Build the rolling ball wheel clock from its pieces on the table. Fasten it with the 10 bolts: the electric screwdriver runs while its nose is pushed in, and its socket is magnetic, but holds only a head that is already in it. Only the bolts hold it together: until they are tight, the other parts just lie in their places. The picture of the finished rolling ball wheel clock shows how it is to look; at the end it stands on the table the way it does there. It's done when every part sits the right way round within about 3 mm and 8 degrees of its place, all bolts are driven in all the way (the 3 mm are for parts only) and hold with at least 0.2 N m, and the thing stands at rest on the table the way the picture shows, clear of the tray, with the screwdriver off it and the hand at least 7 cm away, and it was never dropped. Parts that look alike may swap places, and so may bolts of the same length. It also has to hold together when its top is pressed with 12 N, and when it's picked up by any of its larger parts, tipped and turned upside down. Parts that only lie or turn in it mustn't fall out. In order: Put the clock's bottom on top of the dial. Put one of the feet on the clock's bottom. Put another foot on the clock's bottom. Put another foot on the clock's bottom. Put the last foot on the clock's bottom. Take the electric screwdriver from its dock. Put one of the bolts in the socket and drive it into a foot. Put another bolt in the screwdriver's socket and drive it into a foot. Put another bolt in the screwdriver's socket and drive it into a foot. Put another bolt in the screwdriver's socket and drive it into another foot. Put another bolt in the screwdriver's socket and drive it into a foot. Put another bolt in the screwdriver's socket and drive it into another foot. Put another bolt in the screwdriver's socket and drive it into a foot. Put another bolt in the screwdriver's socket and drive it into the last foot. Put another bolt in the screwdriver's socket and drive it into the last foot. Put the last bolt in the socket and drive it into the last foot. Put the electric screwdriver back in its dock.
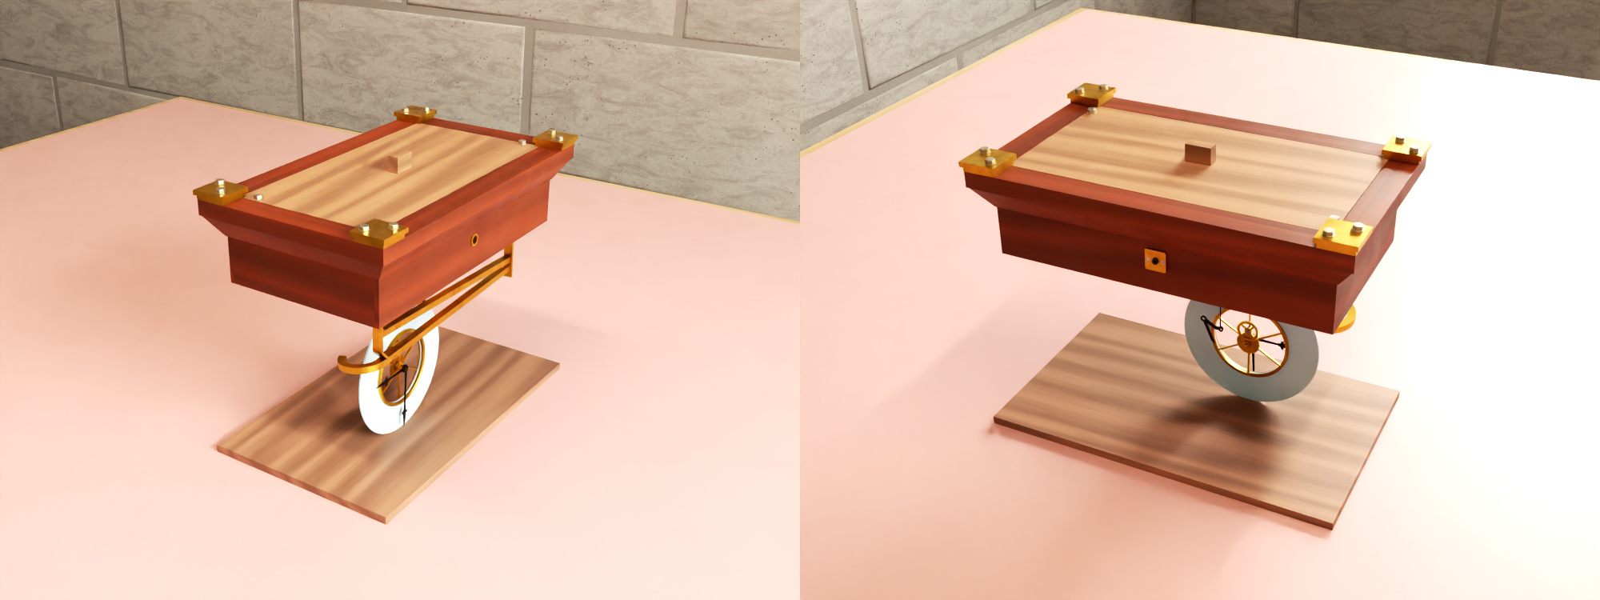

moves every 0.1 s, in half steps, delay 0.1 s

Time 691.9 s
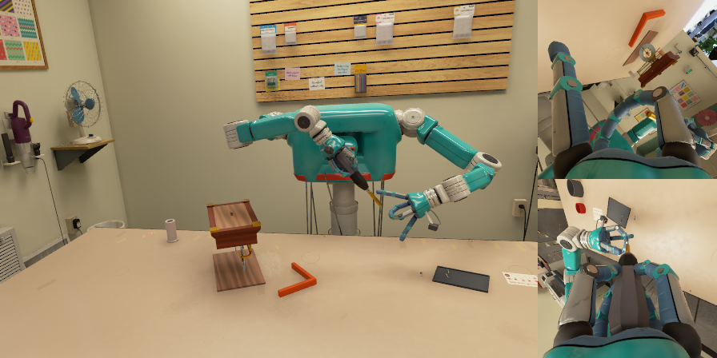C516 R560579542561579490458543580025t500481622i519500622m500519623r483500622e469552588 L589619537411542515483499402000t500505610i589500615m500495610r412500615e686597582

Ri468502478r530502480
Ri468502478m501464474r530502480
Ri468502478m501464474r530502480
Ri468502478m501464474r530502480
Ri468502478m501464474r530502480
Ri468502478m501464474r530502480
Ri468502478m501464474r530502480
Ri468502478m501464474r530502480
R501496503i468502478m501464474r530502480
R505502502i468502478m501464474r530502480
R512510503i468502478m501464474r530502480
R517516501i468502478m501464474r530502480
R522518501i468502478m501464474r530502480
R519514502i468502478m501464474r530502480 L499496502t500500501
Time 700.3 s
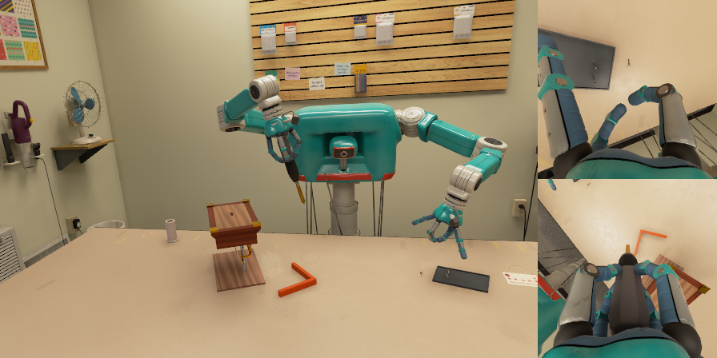C516 R505563530523597496404523512025t500481622i519500622m500519623r483500622e464536593 L623638519476597506410480462009t500511611i596500609m500489612r404500609e683579571

R414494477508522521500i468502478m501464474r530502480 L534534478485540465500
R418494479506520522500i468502478m501464474r530502480 L527538483488532473500
R424498479505518519500i468502477m501464473r530502480 L518538493493522482500
R435502484503516517500i468502477m501464473r530502480 L510530498496514489500
R448508488502512514500i468502477m501464473r530502480 L502524501
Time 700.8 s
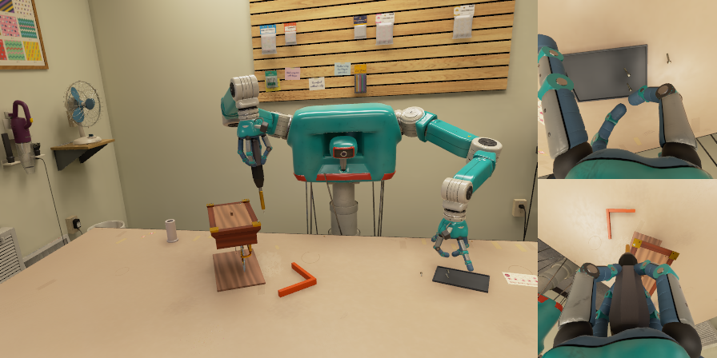C516 R482564523505600500405505531025t500481622i519500622m500519623r483500622e468533592 L630648515500600501401500490009t500511611i596500609m500489612r404500609e678580568

R468508493500508509500i468502478m501464474r530502480 L499514502
R487506499i468502478m501464474r530502480 L501504503
R497504503i468502477m501464473r530502480
Ri468502477m501464473r530502480
Ri468502477m501464473r530502480
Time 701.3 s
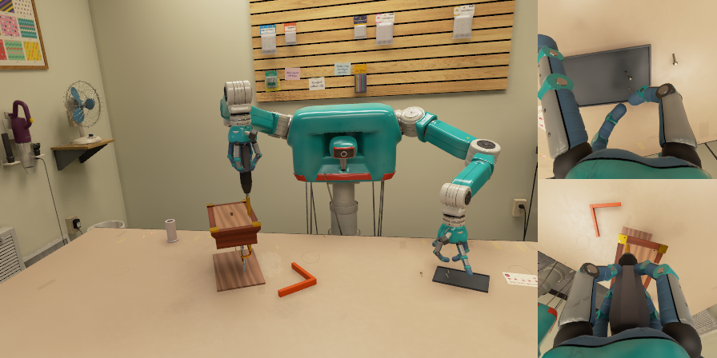C516 R478567522501600500406501535025t500481622i519500622m500519623r483500622e469534591 L630650515500600500400500490009t500511611i596500609m500489612r404500609e677581568

Ri468502478m501464474r530502480
Ri468502478m501464474r530502480
Ri468502478m501464474r530502480
Ri468502477m501464473r530502480
Ri468501477m501464473r530502480
Ri468501477m501464473r530502480
Ri468501478m501464474r530502480
Ri468501478m501464474r530502480
Ri468501478m501464474r530502480
Ri468501477m501464473r530502480
Ri468501477m501464473r530502480
R507496499i468501478m501464474r530502480
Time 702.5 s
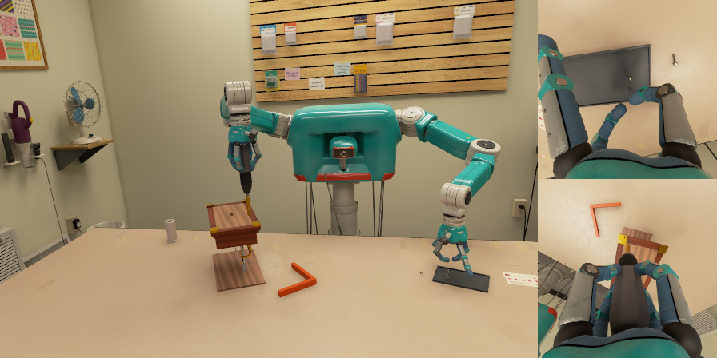C516 R478567522501600500406501535025t500481622i519500622m500519623r483500622e469534591 L630650515500600500400500490009t500511611i596500609m500489612r404500609e677581568

R512496492i468501478m501464474r530502480
R518498488i468501478m501464474r530502480
R518502488i468501477m501464473r530502480
R513504495i468501477m501464473r530502480
R507502499i468501478m501464474r530502480
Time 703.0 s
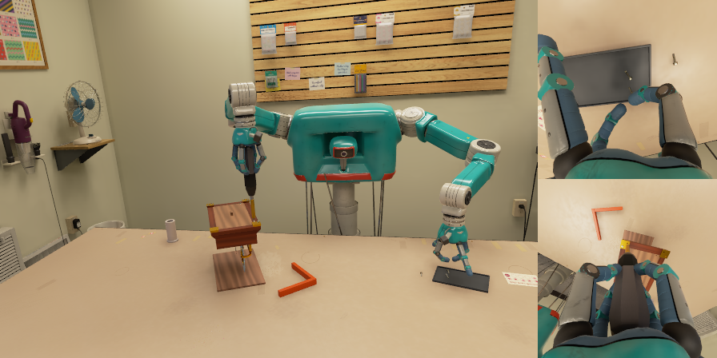C516 R482569519501600500406501535025t500481622i519500622m500519623r483500622e473534589 L630650515500600500400500490009t500511611i596500609m500489612r404500609e677581568

R502500501i468501478m501464474r530502480
Ri468501478m501464474r530502480
Ri468501477m501464473r530502480
Ri468501477m501464473r530502480
Ri468501478m501464474r530502480
Ri468501478m501464474r530501480
Ri468501478m501464474r530501480
Ri468501477m501464473r530501480
Ri468501477m501464473r530501480
Ri468501478m501464474r530501480
Ri468501478m501464474r530501480
R500496504i468501478m501464474r530501480
Ri468501477m501464473r530501480
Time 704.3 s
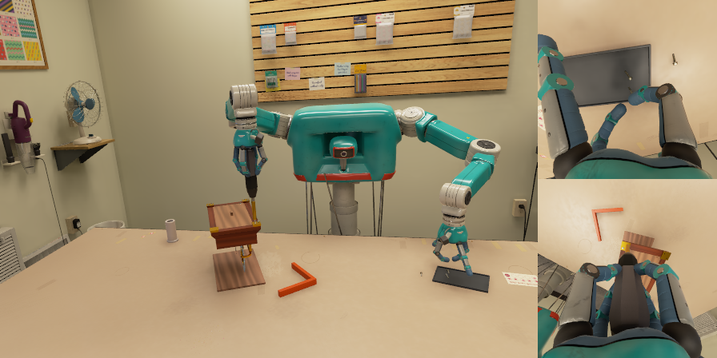C516 R482569519501600500406501535025t500481622i519500622m500519623r483500622e473535589 L630650515500600500400500490009t500511611i596500609m500489612r404500609e677581568

R498498504i468501477m501464473r530501480
Ri468501478m501464474r530501480
R501500503i468501478m501464474r530501480
Ri468501477m501464473r530501480
Ri468501478m501464474r530501481
Ri468501478m501464474r530501481
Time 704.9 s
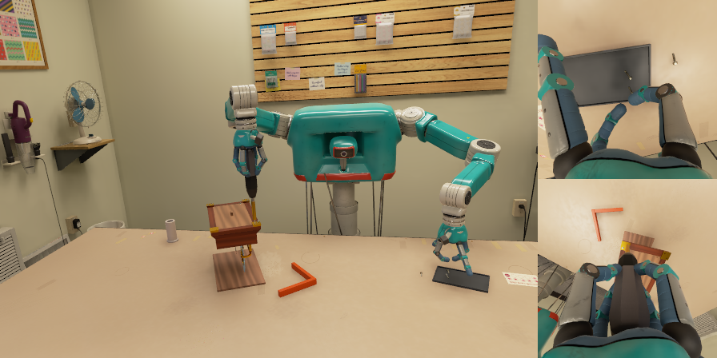C516 R482570519501600500406501535025t500481622i519500622m500519623r483500622e473535589 L630650515500600500400500490009t500511611i596500609m500489612r404500609e677581568

Ri468501478m501464474r530501481
Ri468501478m501464474r530501481
R499498502i468501478m501464474r530501481
Ri468501478m501464474r530501481
R501498503i468501478m501464474r530501481
Ri468501478m501464474r530501481
Ri468501477m501464473r530501480
Ri468501478m501464474r530501480
Ri468501478m501464474r530501480
Ri468501478m501464474r530501480
Ri468501478m501464474r530501480
Ri468501478m501464474r530501480
Ri468501478m501464474r530501480
Ri468501478m501464474r530501480
Ri468501478m501464474r530501480
Ri468501478m501464474r530501480
Ri468501478m501464474r530501480
R497498501i468501478m501464474r530501480
R494496499i468501478m501464474r530501480
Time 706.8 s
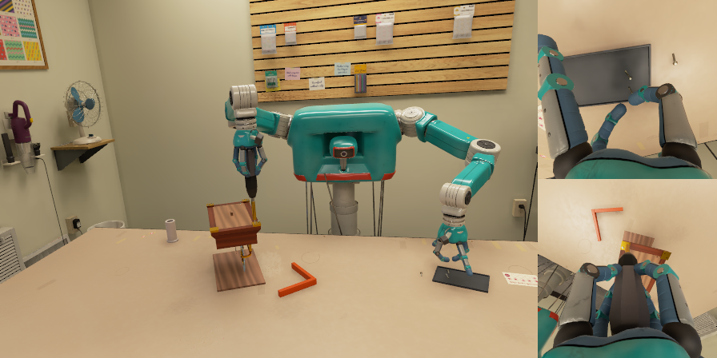C516 R481570519501600500406501535025t500481622i519500622m500519623r483500622e473535589 L630650515500600500400500490009t500511611i596500609m500489612r404500609e677581568

Ri468501478m501464474r530501480
R497496501i468501477m501464473r530501480
R503494503i468501478m501464474r530501481
R510494502i468501477m501464473r530501480
R510496502i468501477m501464473r530501480
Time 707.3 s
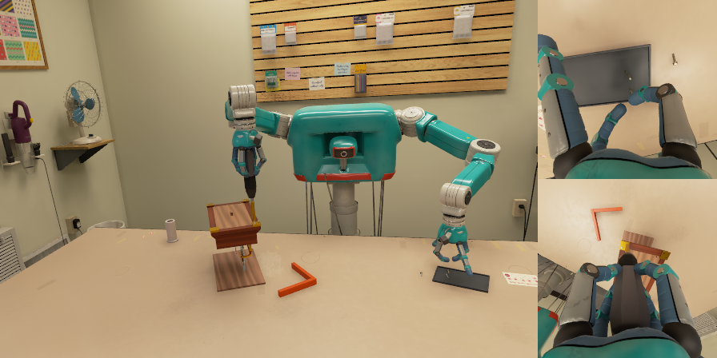C516 R482570519501600500406501535025t500481622i519500622m500519623r483500622e473535588 L630650515500600500400500490009t500511611i596500609m500489612r404500609e677581568

R508494501i468501478m501464474r530501480
R501494503i468501478m501464474r530501480
R496496505500500500500i468501478m501464474r530501480
Ri468501478m501464474r530501480
R498496504i468501478m501464474r530501480
